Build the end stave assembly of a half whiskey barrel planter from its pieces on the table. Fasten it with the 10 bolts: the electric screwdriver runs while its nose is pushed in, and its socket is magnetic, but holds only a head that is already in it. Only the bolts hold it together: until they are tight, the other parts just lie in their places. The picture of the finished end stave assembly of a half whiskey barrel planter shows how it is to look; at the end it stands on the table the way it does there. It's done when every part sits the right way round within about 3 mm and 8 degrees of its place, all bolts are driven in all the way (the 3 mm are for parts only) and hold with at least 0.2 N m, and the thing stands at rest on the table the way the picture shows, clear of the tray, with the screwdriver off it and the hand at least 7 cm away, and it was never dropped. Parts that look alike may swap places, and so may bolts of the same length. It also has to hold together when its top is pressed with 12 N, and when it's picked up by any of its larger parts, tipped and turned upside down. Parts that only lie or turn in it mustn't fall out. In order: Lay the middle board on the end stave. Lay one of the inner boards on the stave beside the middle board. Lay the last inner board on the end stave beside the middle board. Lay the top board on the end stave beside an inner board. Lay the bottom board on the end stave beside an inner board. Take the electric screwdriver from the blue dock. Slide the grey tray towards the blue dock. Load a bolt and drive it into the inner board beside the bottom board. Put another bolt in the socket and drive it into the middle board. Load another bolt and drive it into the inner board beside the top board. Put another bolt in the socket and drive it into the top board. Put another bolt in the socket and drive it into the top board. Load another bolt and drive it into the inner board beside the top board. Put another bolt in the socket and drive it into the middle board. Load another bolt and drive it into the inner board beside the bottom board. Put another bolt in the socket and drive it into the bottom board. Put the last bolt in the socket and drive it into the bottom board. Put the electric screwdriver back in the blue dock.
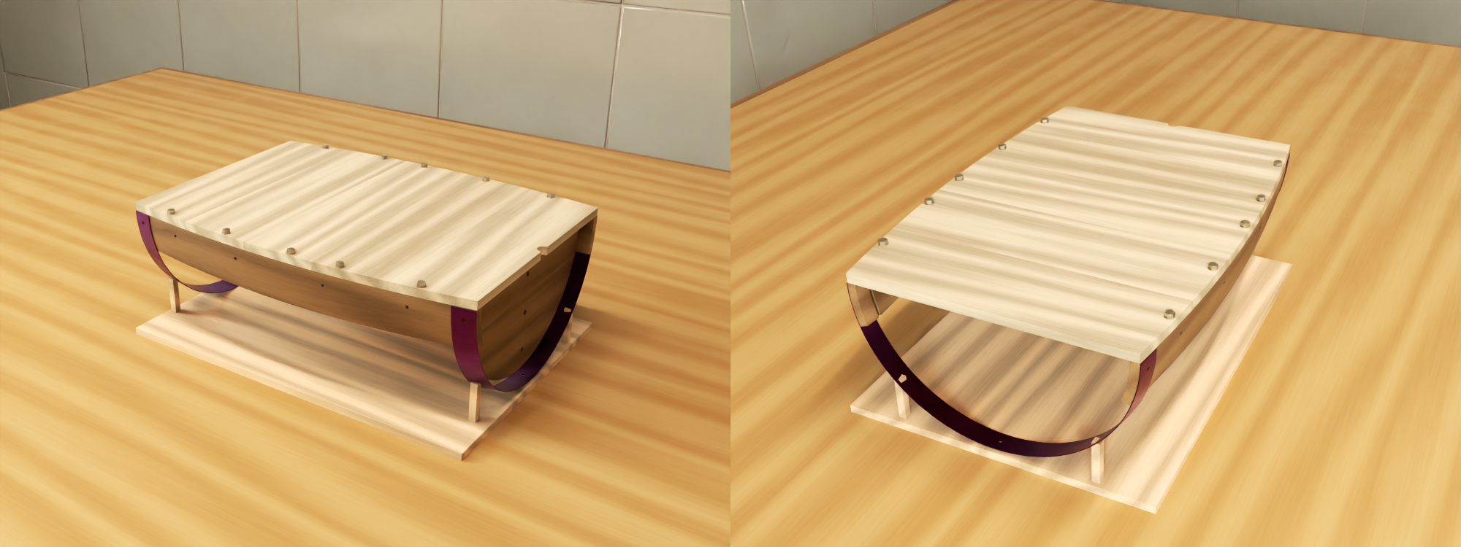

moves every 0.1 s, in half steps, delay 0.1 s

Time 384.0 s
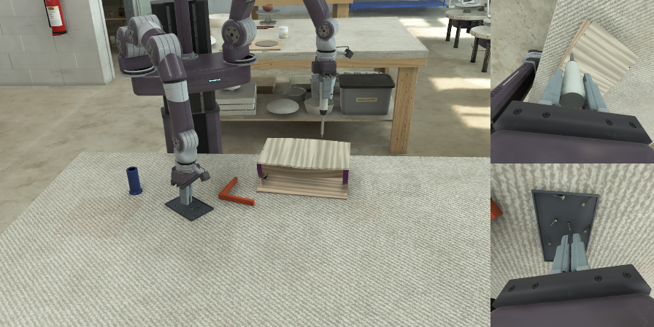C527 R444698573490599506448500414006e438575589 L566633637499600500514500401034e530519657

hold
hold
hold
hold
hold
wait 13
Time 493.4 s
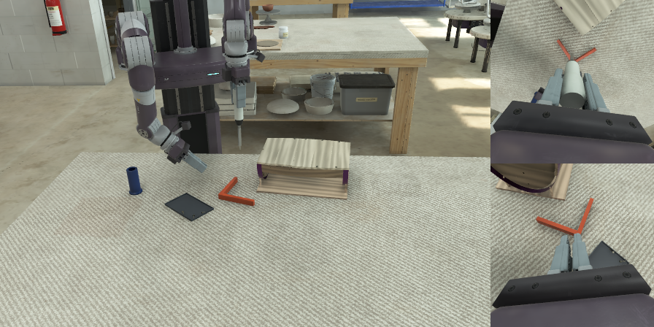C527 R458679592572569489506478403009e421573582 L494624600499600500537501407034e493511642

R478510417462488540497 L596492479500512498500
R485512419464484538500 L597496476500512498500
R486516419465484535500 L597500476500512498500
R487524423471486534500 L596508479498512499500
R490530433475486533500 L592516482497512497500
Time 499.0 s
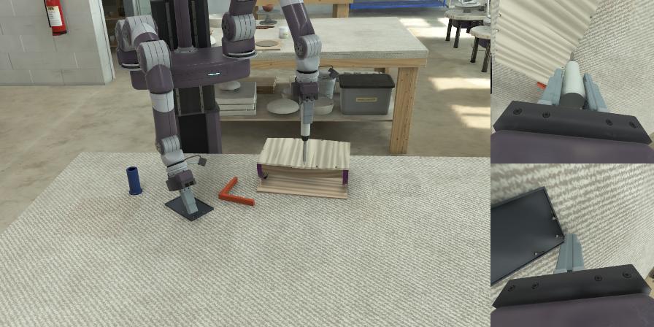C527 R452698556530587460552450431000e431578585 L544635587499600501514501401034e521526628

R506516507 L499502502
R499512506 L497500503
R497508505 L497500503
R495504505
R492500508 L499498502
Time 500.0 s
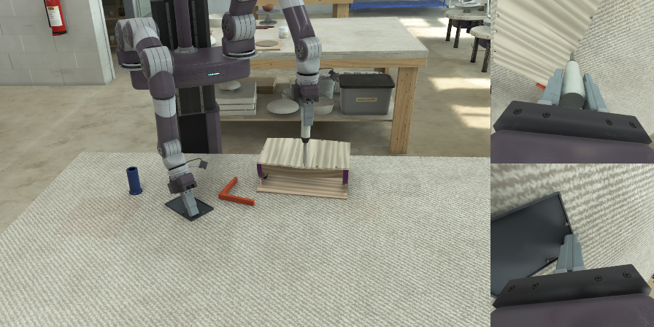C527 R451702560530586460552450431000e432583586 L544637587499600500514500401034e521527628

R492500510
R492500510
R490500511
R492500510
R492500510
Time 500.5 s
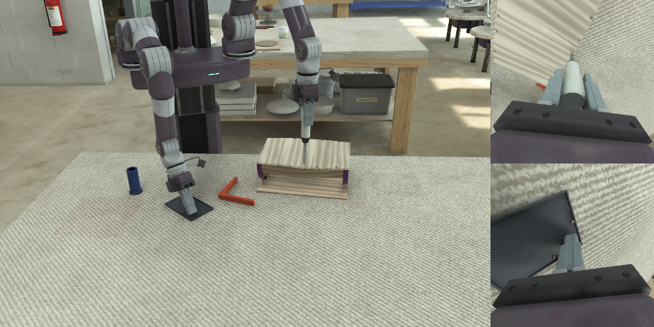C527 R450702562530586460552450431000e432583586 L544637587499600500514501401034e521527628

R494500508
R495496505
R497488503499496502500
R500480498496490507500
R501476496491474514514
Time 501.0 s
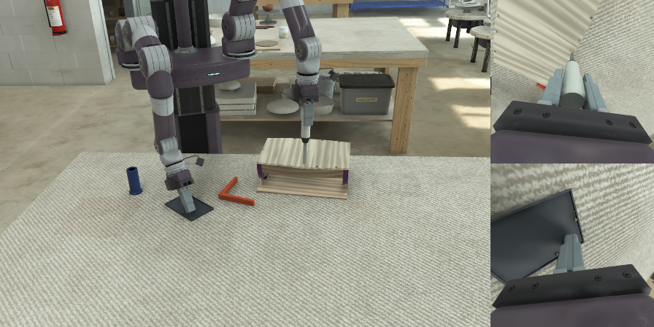C527 R449700563530587460554450433000e431582586 L544637587499600501514501401034e521527628

R499476496484450527506
R499476494477434534507
R499480494476428539497
R497482495475426541504
R497484497471426542500
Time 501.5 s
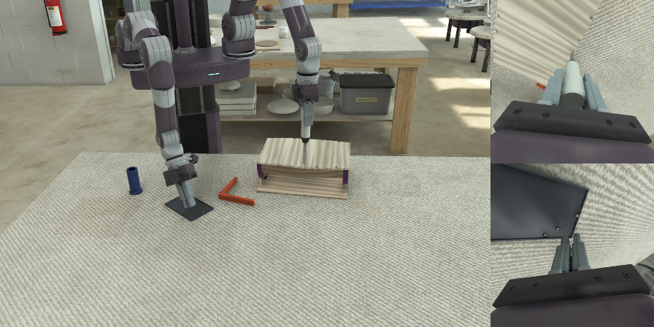C527 R449695562526587459592464482007e433575586 L544637587499600500514501401034e521527628

R498492499473434540500
R498504499476448537500
R498512499482466529500
R496514501490484517500
R497510503496496507500
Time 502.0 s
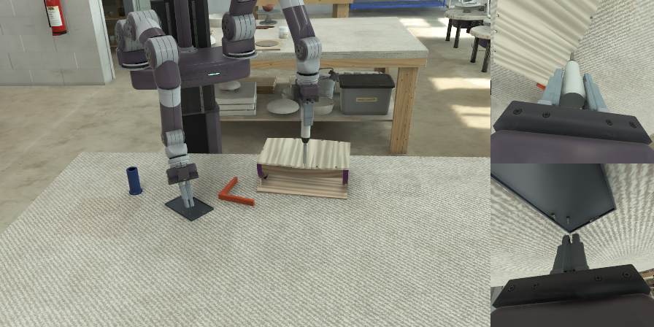C527 R448695561519586452594498533004e437576589 L544637587499600500514501401034e521527628

hold
hold
R498498500500500500500
hold
hold
hold
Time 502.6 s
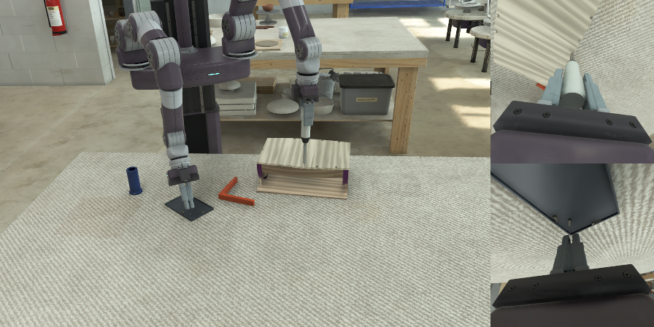C527 R448696561518586452594500534004e438577589 L544637587499600500514501401034e521527628

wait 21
R499500502500502500500
R499502502500508500500 L498498500
R497506503500516500500 L498502500
R496512501500524500500 L499506502
R496516501500526500500 L499508502
R497516503498518500500 L499506502
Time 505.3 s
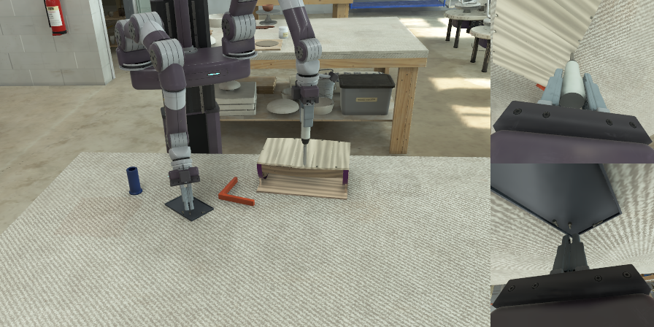C527 R448698561512586450597500523004e440579591 L544638587499600501514501401034e522528627

R499516502498508500500 L499508502
R498512500 L499508502
R500508500
R500504500 L497506503
R499502502
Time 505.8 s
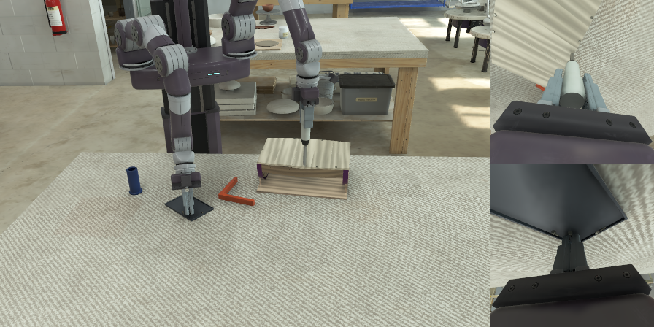C527 R448702561507585449599500514004e443584592 L544639587499600501514501401034e522529627

L499506502
L498506500
hold
hold
L499506502
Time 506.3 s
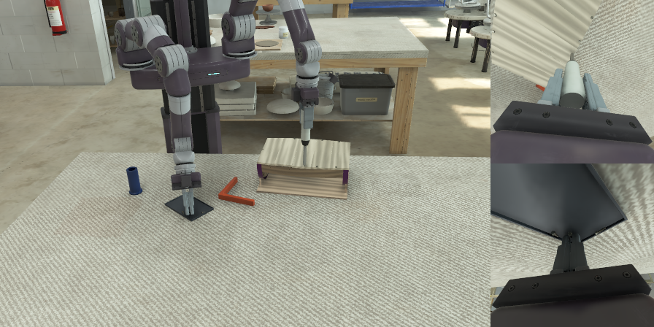C527 R448702561507585448599500515004e443584592 L544639587499600501514501401034e522529626

hold
hold
hold
L497506503
hold
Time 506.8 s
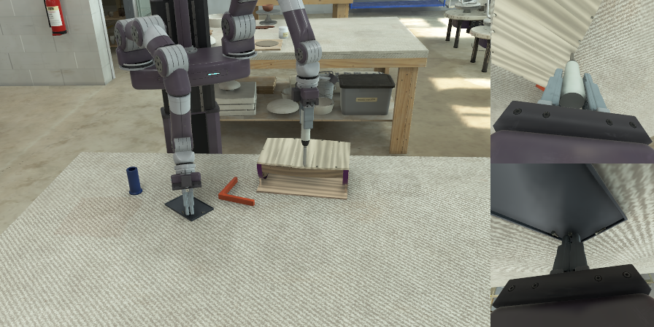C527 R448702561507585448599500515004e443584592 L544639587499600501514501401034e522529626

L499506502
hold
hold
L497506503
L497508503
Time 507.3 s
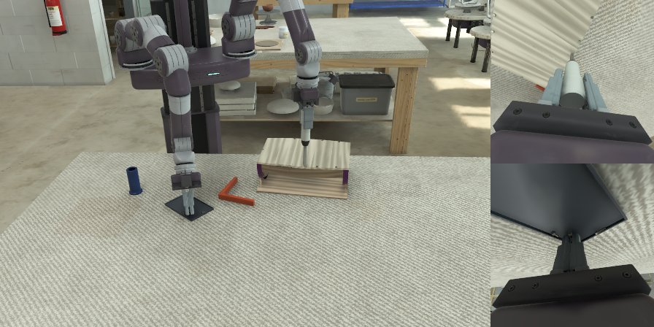C527 R448702561507585448599500515004e443584592 L544640587499600501514501401034e522529626

hold
hold
L499506502
hold
hold
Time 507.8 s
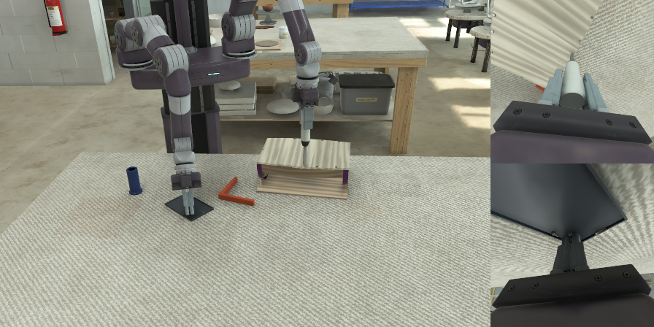C527 R448702561507585448599500515004e443584592 L544640587499600501514501401034e522530626

hold
hold
L499508502
hold
hold
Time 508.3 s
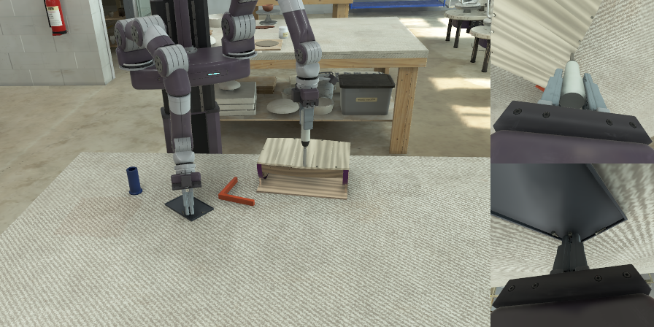C527 R448702561507585448599500515004e443584592 L544640587499600501514501401034e522530626

hold
hold
hold
hold
hold
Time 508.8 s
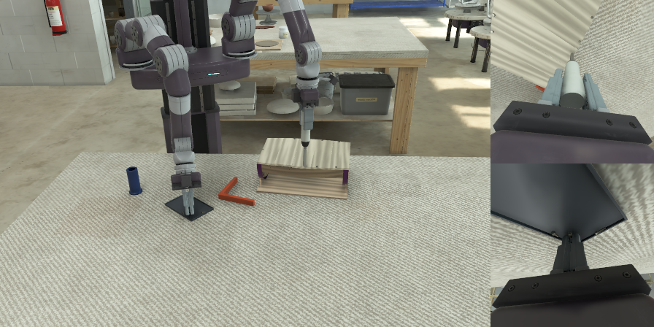C527 R448702561507585448599500515004e443584592 L544640587499600501514501401034e522530626

hold
hold
hold
hold
hold
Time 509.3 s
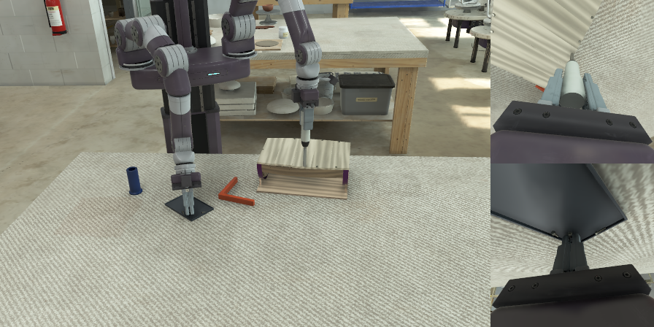C527 R448702561507585448599500515004e443584592 L544640587499600501514501401034e522530626

hold
hold
hold
hold
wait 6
L497504503498496499500
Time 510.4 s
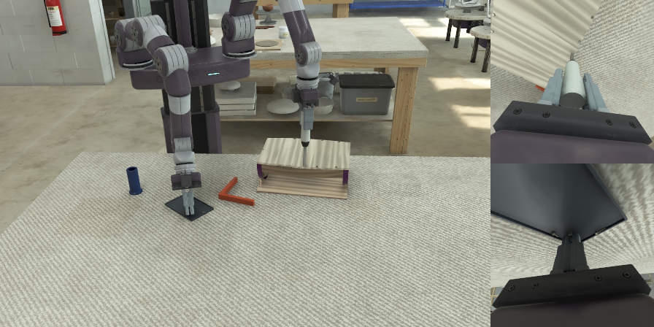C527 R448702561507585448599500515004e443584592 L544640587499600501514501401034e522530626

L497504503498492499500
L498494500500494500500
L498476500
L499462502
L497446503
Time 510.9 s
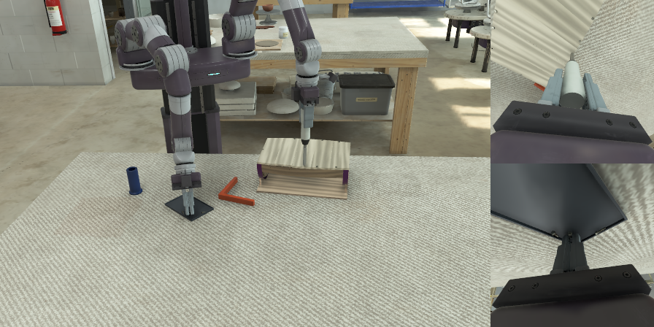C527 R448702561507585449599500514004e443584592 L544637587499600500518501402034e521528627

L497458503
L498480500
hold
L498498500
hold
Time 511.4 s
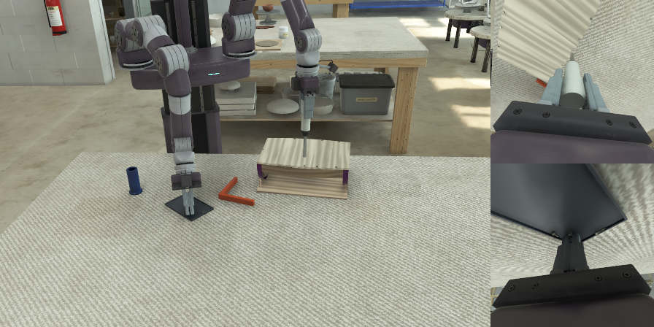C527 R448702561507585449599500515004e443584592 L544631587499600500518501402034e520524630

hold
hold
R498500500
R498498500
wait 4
R499498502
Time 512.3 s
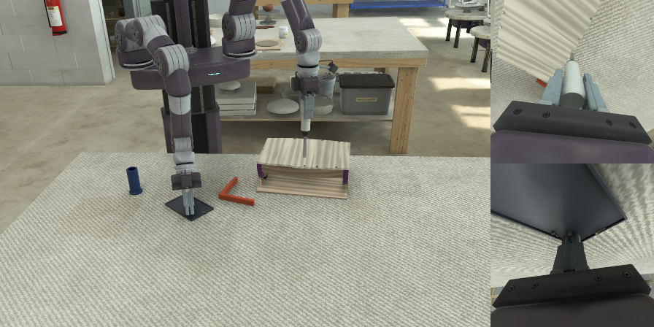C527 R448702561507586449599500515004e442584592 L544631587499600500518500402034e520524630

hold
hold
R498498500500502500497
hold
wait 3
R499498502500498500507
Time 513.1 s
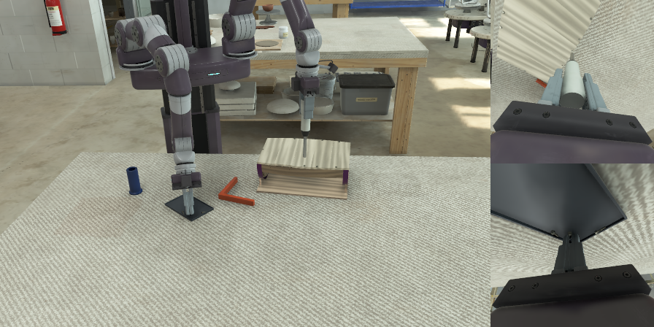C527 R448702561507586449599500514001e443583592 L544631587499600500518501402034e520524630

hold
hold
R498494500500502498500
R498486500
R499474506502508489500
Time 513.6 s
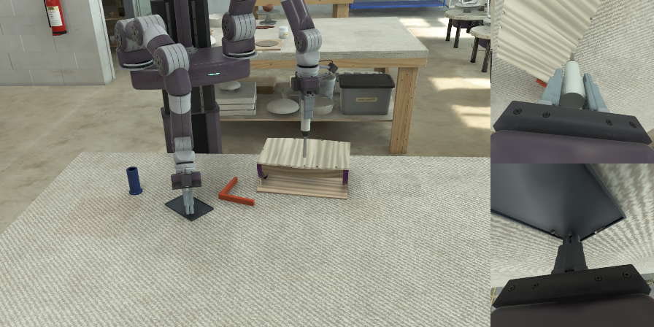C527 R448701561507586449599500514002e443583592 L544631587499600500518501402034e520524630

R504456516506520476500e493458489
R508448525512530464500 Le500502500
R514452534516538455500
R519460543523540449500
R524464548528542446500
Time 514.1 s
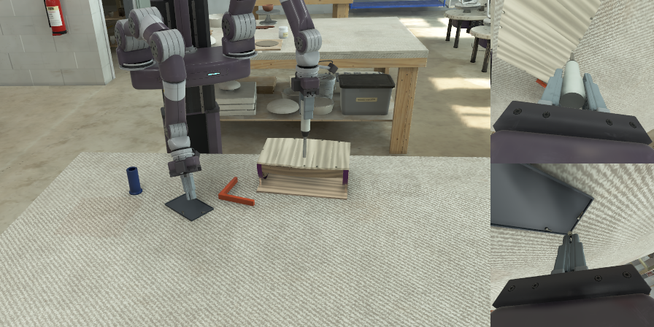C527 R451689567521586454594470487002e441572591 L544631587499600500518501402034e520524630

R525472554534542446500
R528476557539542447500
R531480558545542448500
R534484562551542448500
R536484565556540451500
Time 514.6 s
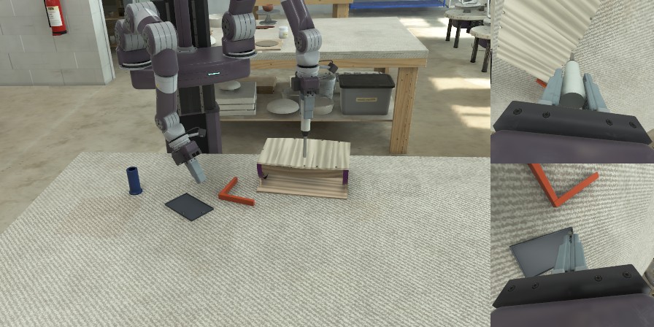C527 R459683582547583471556446437002e437566590 L544631587499600500518501402034e520524630

R539486567561538454500
R539486567566536457500
R537484567569532461500
R531484560562524468500
R523488544546514477500
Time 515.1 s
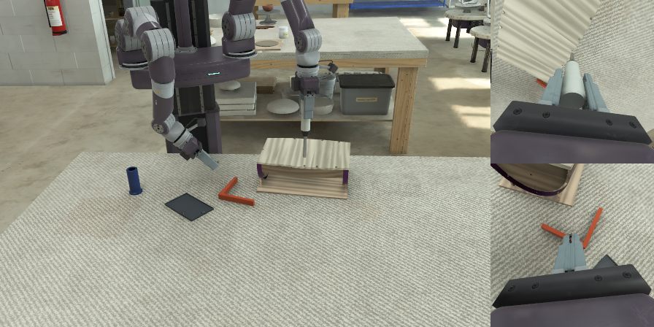C527 R470679600571570496511483402002e435570588 L544631587499600500518500402034e520524630

R512492526528508487500
R503496512
R499498504501500498500
R498498500
R498498500
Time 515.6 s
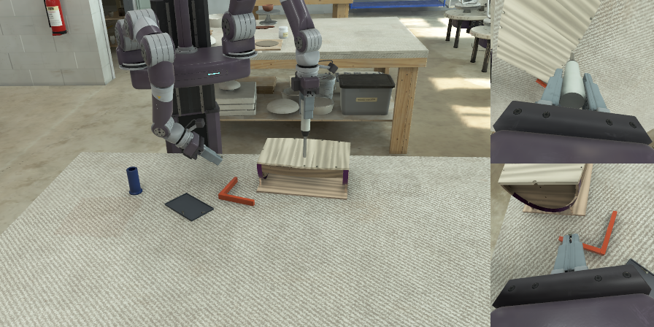C527 R472677604577564504505500400002e434574587 L544631587499600500518501402034e520524630

hold
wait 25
L497494503
L493488504
L485480506
L463466509500498500500
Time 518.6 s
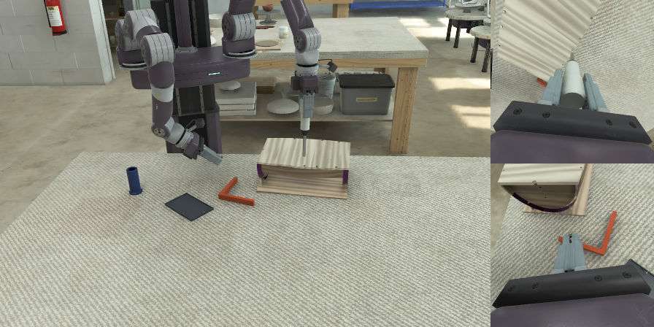C527 R472677604577564504506500400002e434574587 L543630588499600500518500402034e519523630

L440456515500496500500
L422458519500494500500
L411468522500494500500
L407476523500494500500
L407482525500496502500
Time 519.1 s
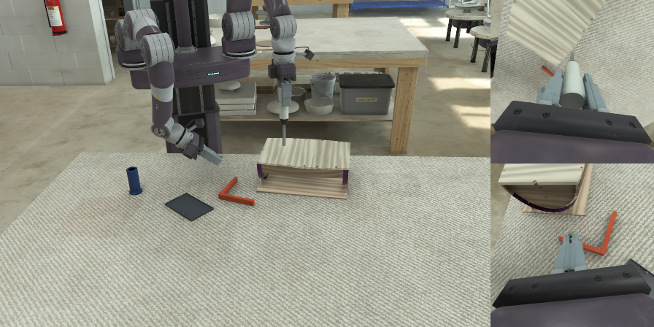C527 R472677604577564504506500400002e434574587 L525621592501600500523499403034e508515637

L407488525500496502500
L403494526500494502500
L403500526500494502500
L405506523500496502500
L405512523502496501500
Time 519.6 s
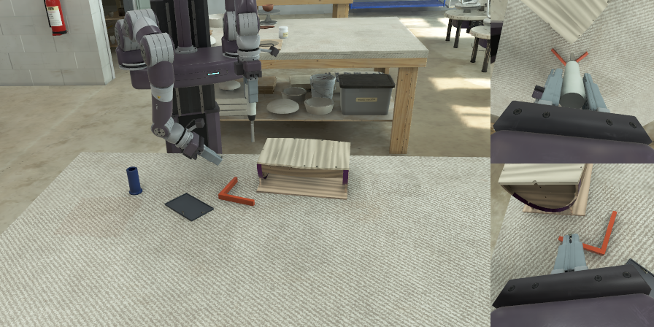C527 R472677604577564504506500400002e434574587 L499620598501600500527499404034e496510644

L407516523500494502500
L419520522
L433524520500496502500
L450526516
L467526510500498502500
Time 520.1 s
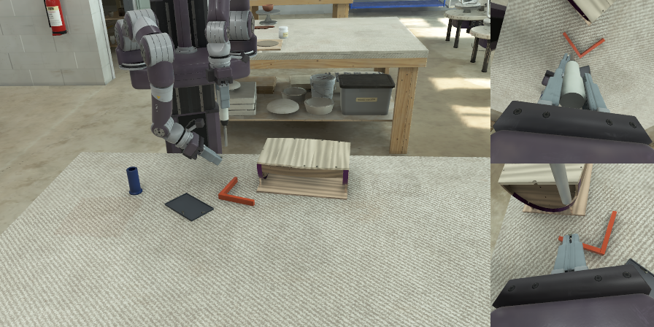C527 R472677604577564504506500400002e434574587 L477626603501600500531500405034e486511643

L481520507500498502500
L491510504
L499504502
hold
hold
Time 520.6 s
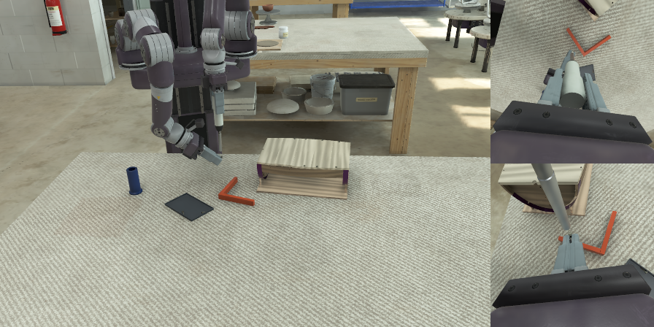C527 R472677604577564504506500400002e434574587 L474630604500600501532501405034e483514640

L499496502
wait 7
L500498502
L500508502500506500500
L500518502500514500500
L500518502500512500500
L500512502
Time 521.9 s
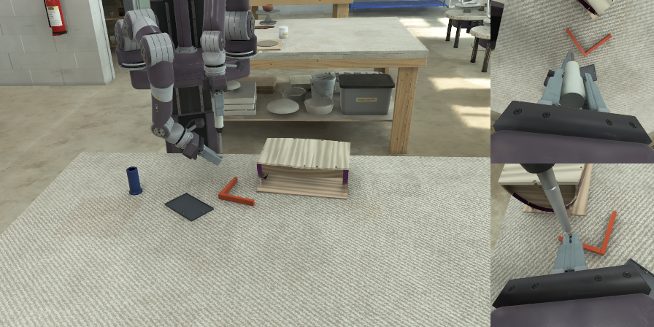C527 R472677604577564504506500400002e434574587 L474633604500600501527501404034e483515638

L500504502
L499502502
L499500502498496500500
L499500502498492500500
L499498502500492500500
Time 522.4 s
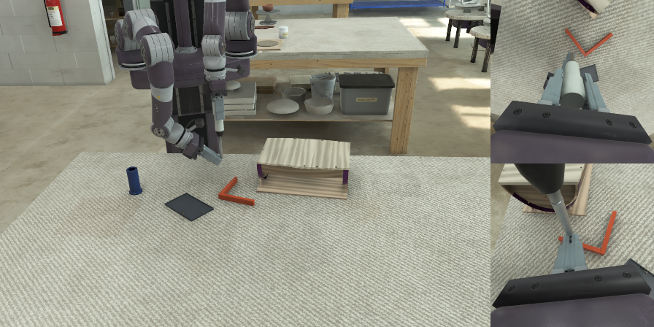C527 R472677604577564504506500400002e434574587 L474635604500600500526500404034e482517637

L500498500500494500500
L502498500500496500500
L502498501500496500500
L501498504500496500500
L499498506500496500500
